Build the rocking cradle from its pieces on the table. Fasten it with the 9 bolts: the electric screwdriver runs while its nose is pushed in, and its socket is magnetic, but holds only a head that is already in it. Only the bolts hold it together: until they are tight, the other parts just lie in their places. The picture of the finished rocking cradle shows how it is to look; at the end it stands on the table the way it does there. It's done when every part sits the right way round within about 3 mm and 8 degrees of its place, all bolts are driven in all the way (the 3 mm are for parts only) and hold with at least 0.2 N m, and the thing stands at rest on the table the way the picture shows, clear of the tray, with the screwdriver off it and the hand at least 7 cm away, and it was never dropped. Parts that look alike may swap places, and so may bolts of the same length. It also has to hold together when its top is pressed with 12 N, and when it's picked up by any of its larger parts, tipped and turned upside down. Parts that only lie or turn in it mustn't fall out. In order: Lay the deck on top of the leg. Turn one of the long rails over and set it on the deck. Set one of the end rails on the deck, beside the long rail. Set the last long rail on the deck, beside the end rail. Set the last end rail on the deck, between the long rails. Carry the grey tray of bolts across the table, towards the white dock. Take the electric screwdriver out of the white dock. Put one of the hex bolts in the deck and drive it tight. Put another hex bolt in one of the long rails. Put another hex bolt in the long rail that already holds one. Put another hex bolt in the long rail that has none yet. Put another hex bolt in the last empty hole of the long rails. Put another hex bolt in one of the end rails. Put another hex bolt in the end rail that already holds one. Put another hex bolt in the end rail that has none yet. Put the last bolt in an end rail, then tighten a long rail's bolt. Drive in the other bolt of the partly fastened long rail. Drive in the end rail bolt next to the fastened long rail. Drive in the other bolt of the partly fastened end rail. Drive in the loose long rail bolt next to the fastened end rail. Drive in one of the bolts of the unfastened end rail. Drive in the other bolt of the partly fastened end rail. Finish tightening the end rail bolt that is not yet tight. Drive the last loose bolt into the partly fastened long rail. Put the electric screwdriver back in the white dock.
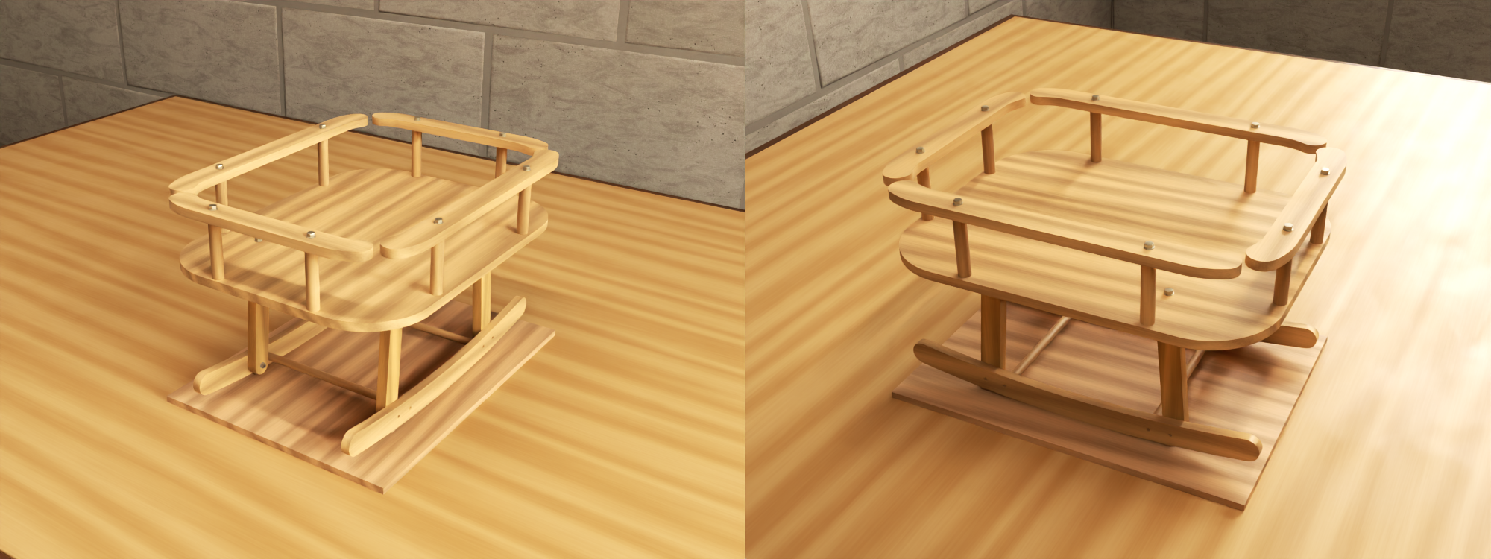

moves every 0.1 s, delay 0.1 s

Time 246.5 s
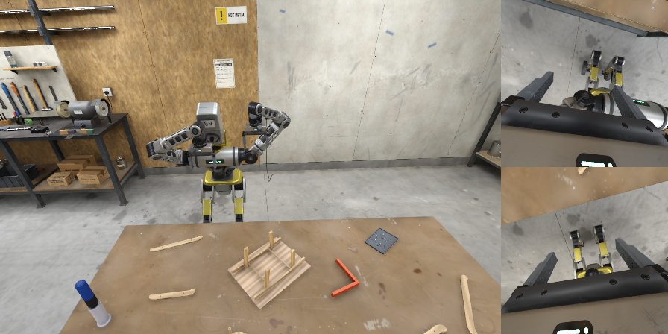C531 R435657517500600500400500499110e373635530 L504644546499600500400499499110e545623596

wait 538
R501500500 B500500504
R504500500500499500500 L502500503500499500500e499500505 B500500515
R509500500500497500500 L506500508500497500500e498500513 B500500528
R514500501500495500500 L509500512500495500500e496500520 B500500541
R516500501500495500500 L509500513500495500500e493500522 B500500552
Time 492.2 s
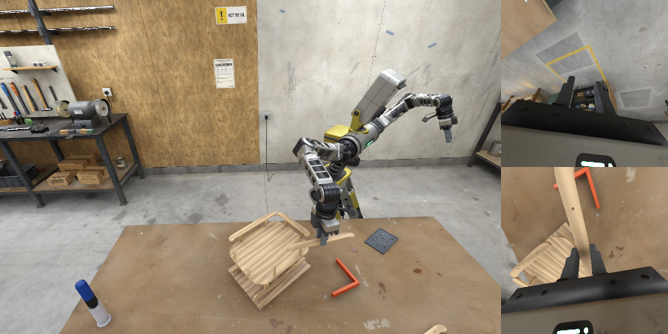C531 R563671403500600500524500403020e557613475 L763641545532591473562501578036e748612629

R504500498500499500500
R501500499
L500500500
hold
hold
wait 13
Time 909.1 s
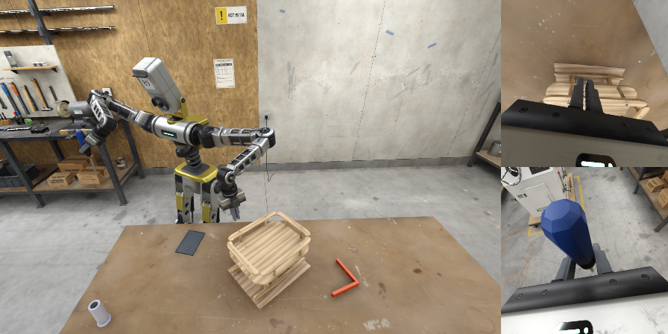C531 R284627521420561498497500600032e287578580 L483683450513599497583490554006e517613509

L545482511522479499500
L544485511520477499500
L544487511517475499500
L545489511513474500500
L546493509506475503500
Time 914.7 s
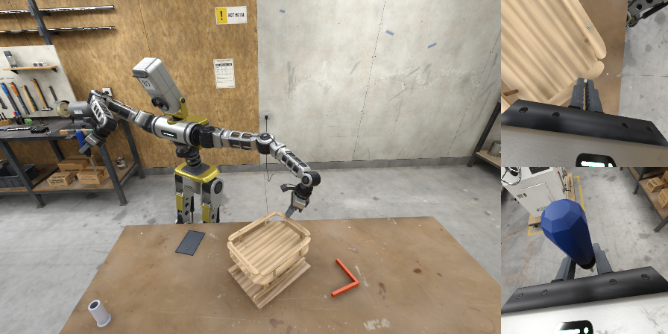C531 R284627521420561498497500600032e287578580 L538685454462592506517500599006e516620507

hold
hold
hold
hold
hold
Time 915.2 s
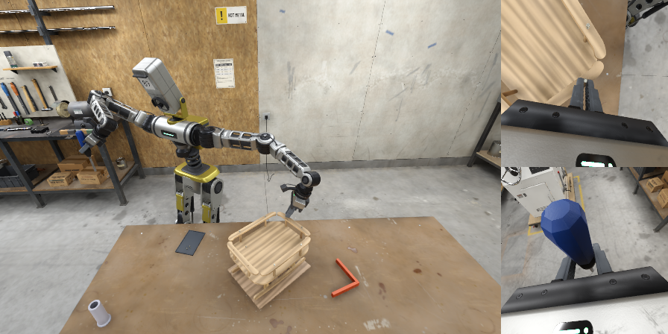C531 R284627521420561498497500600032e287578580 L538685454462592506517500599006e517619507

hold
hold
hold
hold
hold
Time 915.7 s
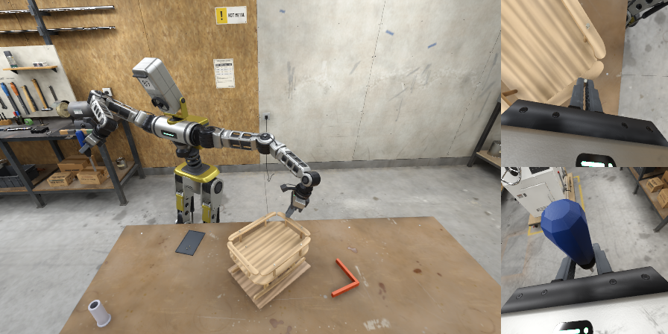C531 R284627521420561498497500600032e287578580 L538685454462592506517500599006e517619507

hold
hold
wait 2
L501499500
L501498500
L500498500
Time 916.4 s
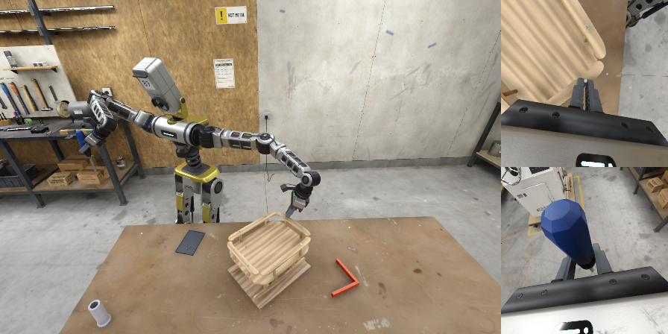C531 R284627521420561498497500600032e287578580 L538685454462592506517500599006e517619507

L499498500
L500498500
hold
hold
hold
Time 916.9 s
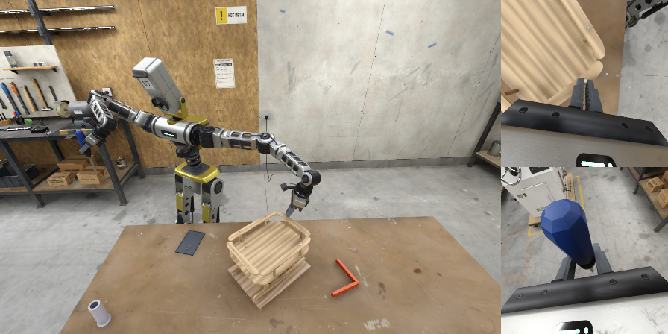C531 R284627521420561498497500600032e287578580 L538684454462592506517500599006e517619508

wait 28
L500501500
L499502500501500500500
L499502500
L500502500
hold
L500502500
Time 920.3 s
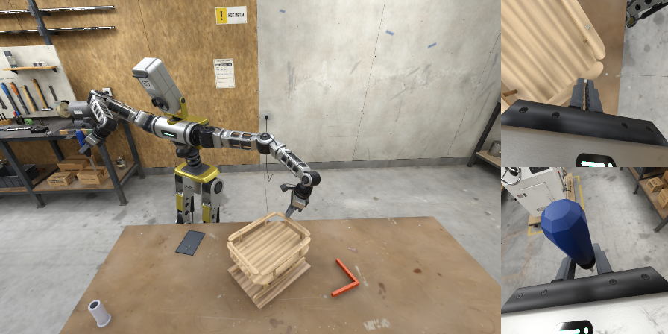C531 R284627521420561498497500600032e287578580 L537684454462592507517500599006e516619507

hold
hold
hold
hold
hold
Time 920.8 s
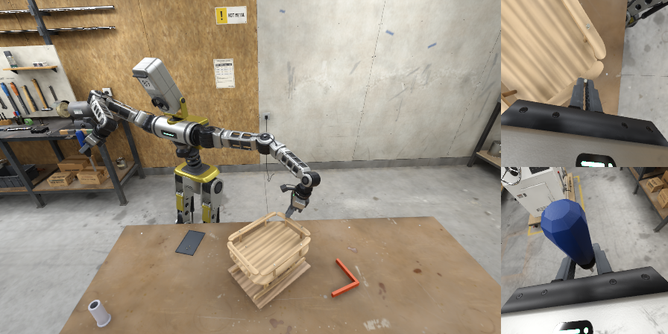C531 R284627521420561498497500600032e287578580 L537685454462592507517500599006e516619507

hold
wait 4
L501500501
L501501501
hold
L500501500
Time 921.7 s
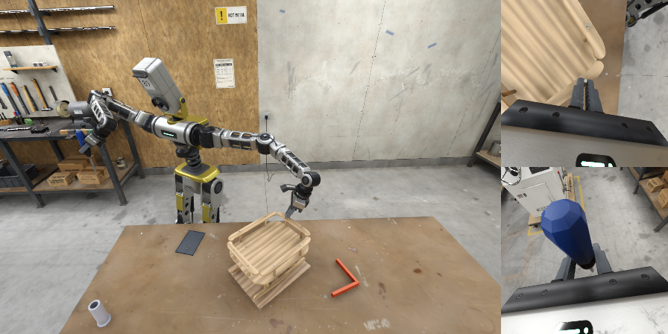C531 R284627521420561498497500600032e287578580 L538685454462592507517499599006e516620507

hold
hold
hold
L500500500500500500514
L500500500500500500507
hold
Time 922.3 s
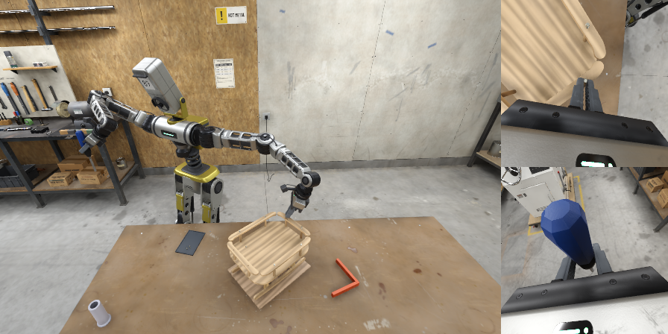C531 R284627521420561498497500600032e287578580 L538685454462592507517500599008e516620507

hold
hold
hold
hold
hold
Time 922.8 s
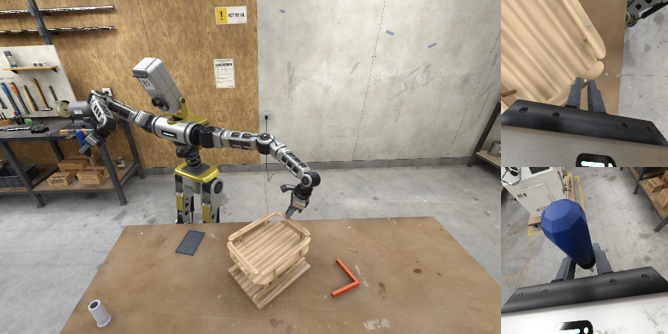C531 R284627521420561498497500600032e287578580 L538685454462592507517500599013e516620507

hold
hold
hold
hold
hold
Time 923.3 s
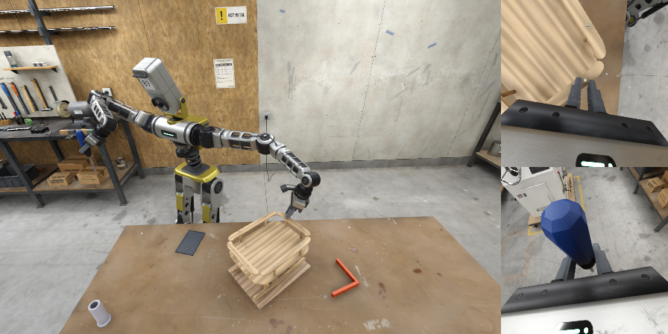C531 R284627521420561498497500600032e287578580 L538685454462592507517499599013e516620507

hold
hold
hold
hold
hold
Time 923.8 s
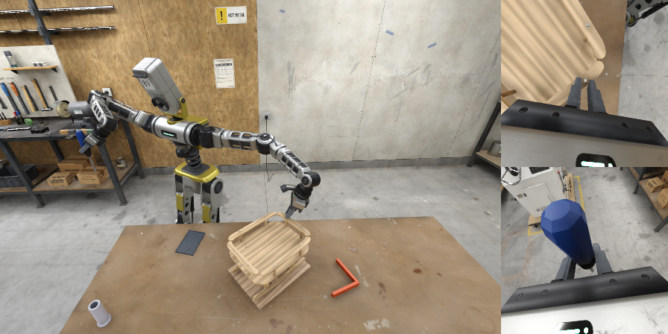C531 R284627521420561498497500600032e287578580 L538685454462592507517500599013e516620507

hold
hold
hold
hold
hold
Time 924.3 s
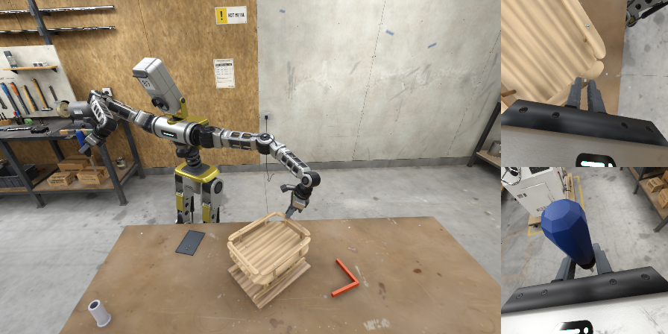C531 R284627521420561498497500600032e287578580 L538685454462592507517500599013e516620507

hold
hold
hold
hold
hold
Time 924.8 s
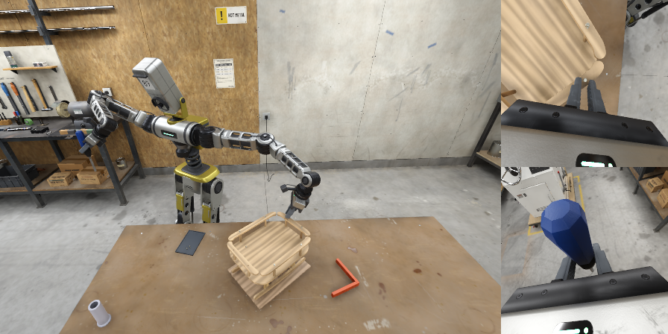C531 R284627521420561498497500600032e287578580 L538685454462592507517500599013e516620507

hold
hold
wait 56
L500497500
L499493500
L495488501501499500500
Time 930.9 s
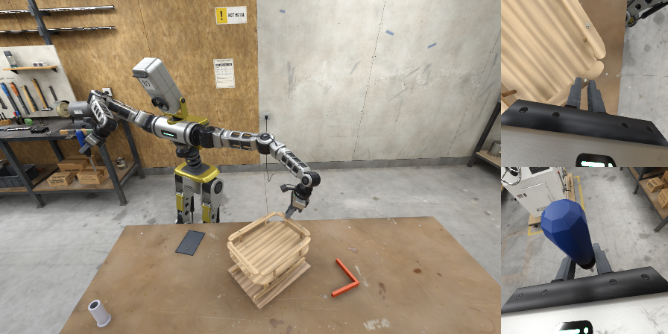C531 R284627521420561498497500600032e287578580 L537685454462592507517500599013e516619507

L489483502503499499500
L480481504506499498500
L470482505508498497505
L462485505510497496500
L456489505511497495500
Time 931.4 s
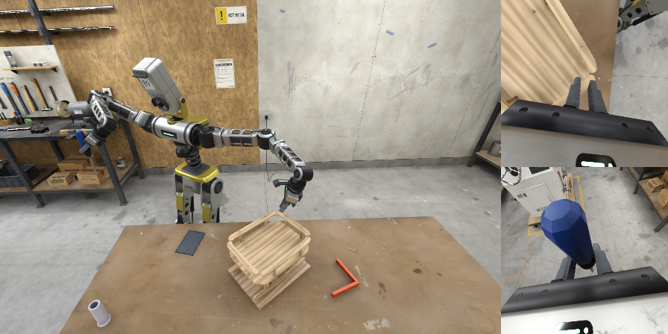C531 R284627521420560498497500600032e287578580 L529676456465593513514491599018e518615513

L454495502509497493500
L454501500507497492500e500499499
L454507499506496492500
L454512497504495491503
L455515496502495491500
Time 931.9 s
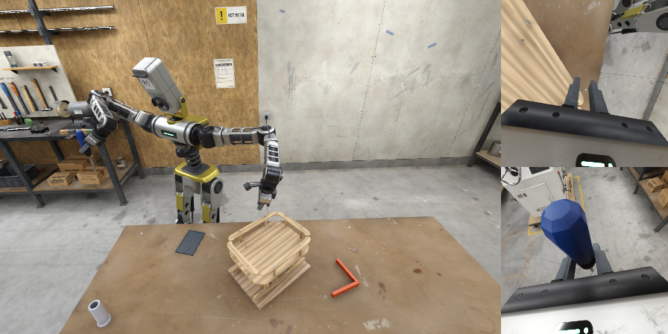C531 R284627521420560498497500600032e287578580 L504674458478594526505474597018e518613515

L457517496501495491504
L458519496500494491500
L458520496498494491500
L458521496497494491500
L458523496497493492504
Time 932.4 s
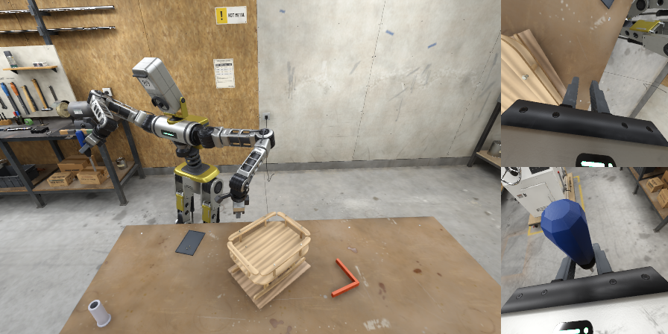C531 R284627521420561498497500600032e287578580 L479684456493597525491474596022e516614505

L458524495496493493500
L459525494495493493500
L459525495495493494500
L459525497494492495500
L458525497494492496500
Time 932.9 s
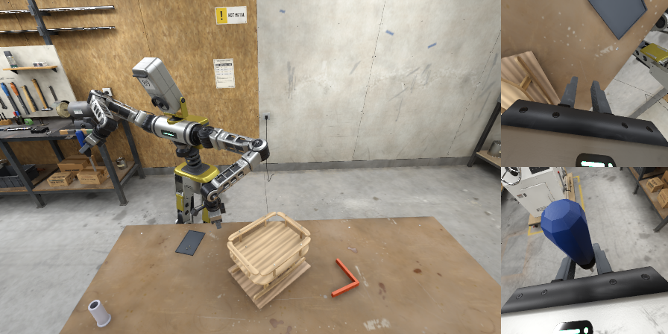C531 R284627521420561498497500600032e287578580 L456698454505598517475485596026e507619487

L457525497494492498500e474515469
L458525499493492500500
L459526499493491501500
L461528501495491502500
L464527500495492504500
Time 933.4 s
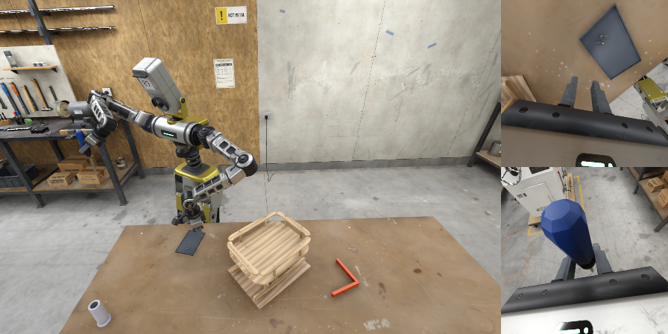C531 R284627521420561498497500600032e287578580 L433712453507600506460497592026e492629471

L472526499496494504500
L480525499497495504500
L488522500
L495517501
L499511501500500501500
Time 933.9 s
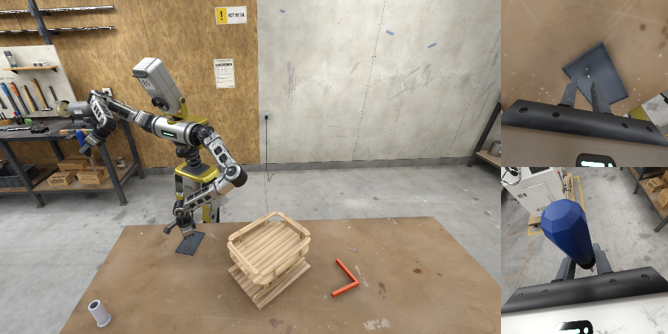C531 R284627521420561498497500600032e287578580 L419727454501600500451500587026e481638466

L500507501
L501504500
hold
hold
hold
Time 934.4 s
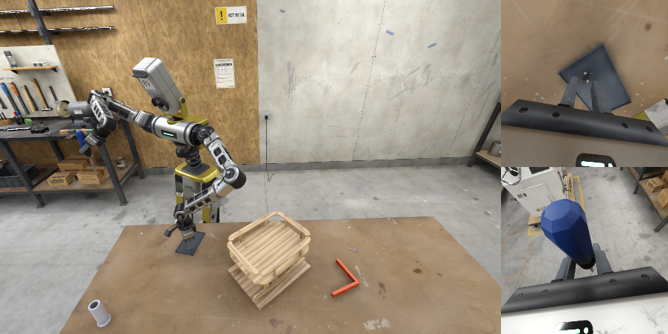C531 R284627521420561498497500600032e287578580 L419730454500600500451500587026e480639466

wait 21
L500501500500500500503
L500502500500499500500
L500503500500499500496
L499505500
L499506500500499500500
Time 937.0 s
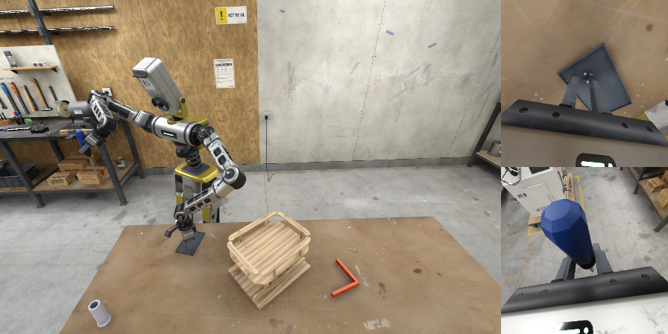C531 R284627521420561498497500600032e287578580 L419731454500600500450500586024e480640466

L500505500
L501503500
L501503500
hold
L500501500
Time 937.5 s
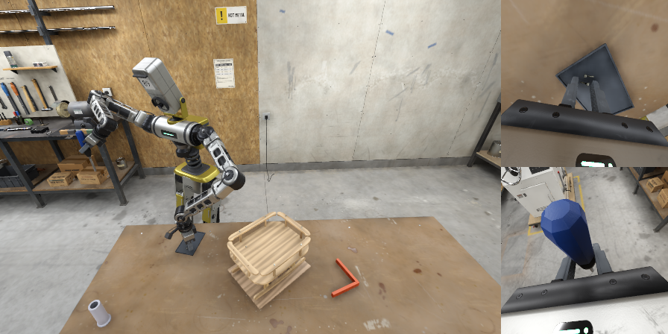C531 R284627521420561498497500600032e287578580 L419734454500600500449500586024e479641466

L500501500
hold
hold
L500500500500500500476
hold
hold
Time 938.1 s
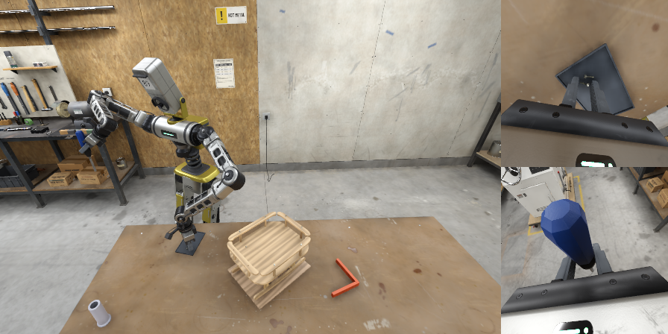C531 R284627521420561498497500600032e287578580 L419734454500600500449500586016e479641466

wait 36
L500499500
L500498500
L500496501500501500500
L500494501500503500500
L500494501500508500500
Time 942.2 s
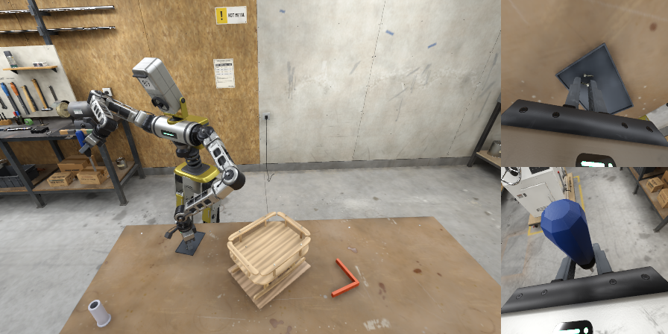C531 R284627521420561498497500600032e287578580 L419733454500600500450500587016e479641466

L501494501500514500500
L501496503500520500500
L501498505500525500500
L501499505500528500500e499495498
L501499504500529500500
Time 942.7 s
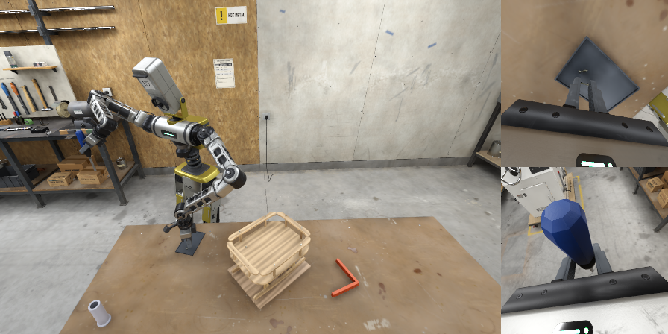C531 R284627521420561498497500600032e287578580 L419731456500600501484499599016e481639466

L501500505500529500500
L501500506499530500500
L500500506499530500500
L500500505500529500500
L500500505500529500500
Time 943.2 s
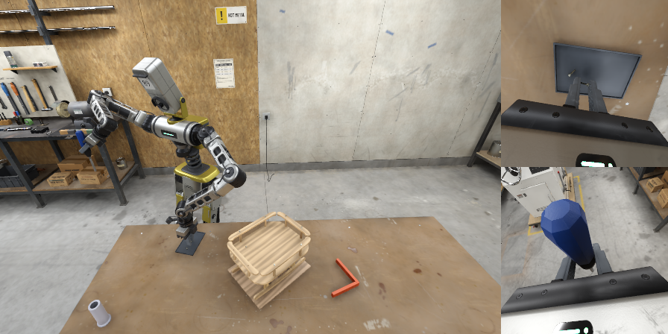C531 R284627521420561498497500600032e287578580 L419730459500600500540500592016e481637465

L501500504500529500500
L501500504500528500500e498495498
L501501504500525500500
L500502503500520500500
L500503503500514500500
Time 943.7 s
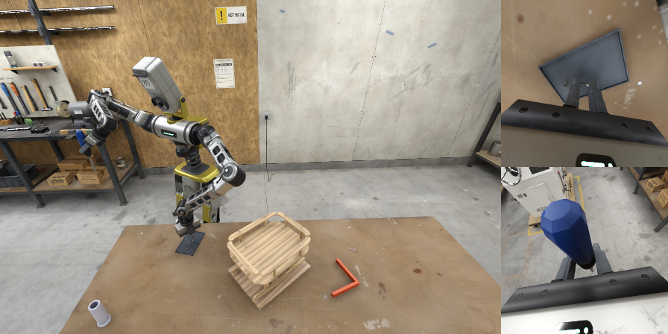C531 R284627521420561498497500600032e287578579 L420731461500600500580500560016e480636465

L500503501500508500500
L501503500500504500500
L501503500
hold
hold
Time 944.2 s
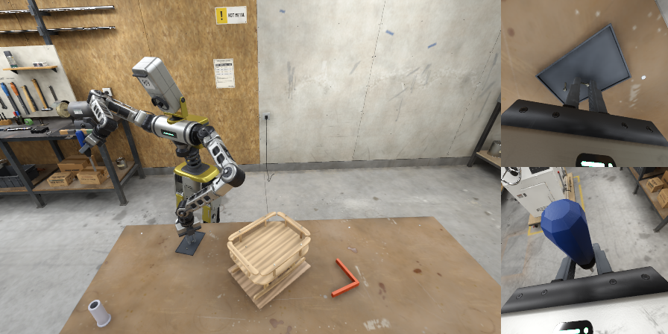C531 R284627521420561498497500600032e287578579 L420732461500600500586500551016e479636465

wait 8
L501501501
L501502500
L501503500499500500500
L500503500
L500503500
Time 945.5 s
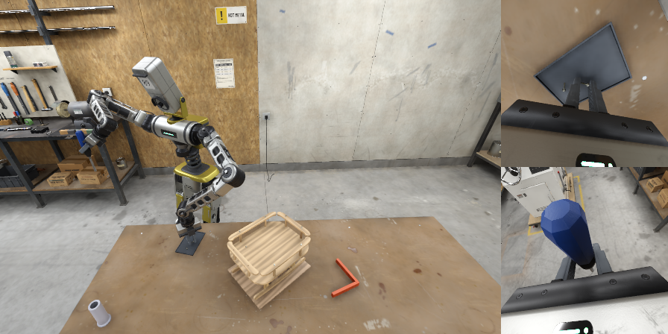C531 R284627521420561498497500600032e287578579 L420733461500600500586500551016e479637465

hold
L500501500500500500515
L500500500500500500508
hold
hold
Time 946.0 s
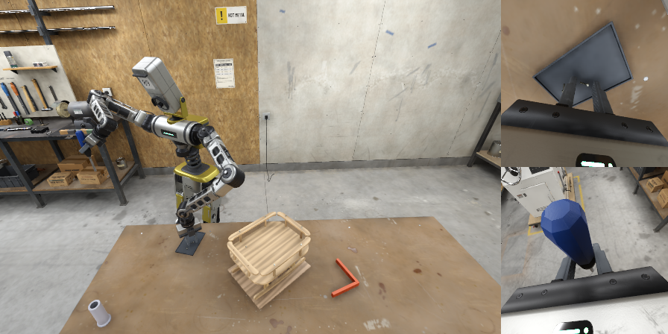C531 R284627521420561498497500600032e287578579 L420734461500600500586500551024e479637465

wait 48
L500499501
L500496501
L500491500
L500487500499501500500
L499485500497504501500
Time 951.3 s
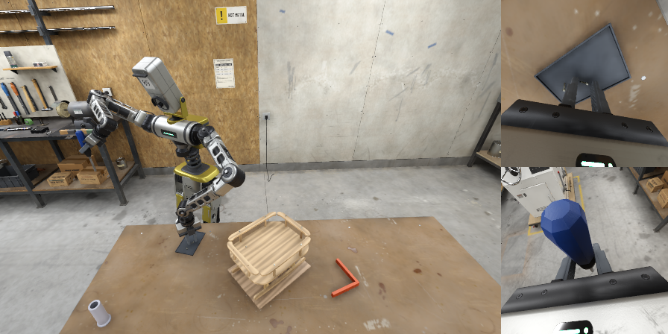C531 R284627521420561498497500600032e287578579 L420732462500600500586500551024e480636465

L497484500494508503500
L497487499490513504503
L496492499486518504500
L496496499483521505495
L497498499482523506500
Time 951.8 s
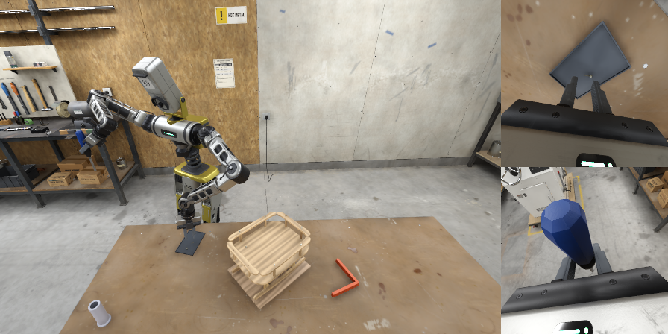C531 R284627521420561498497500600032e287578579 L419725461493599485594512532027e485633467

L499498498482523506500
L501498498482523505500
L502498499481523505500
L504499499481524505500
L504498499481524504503
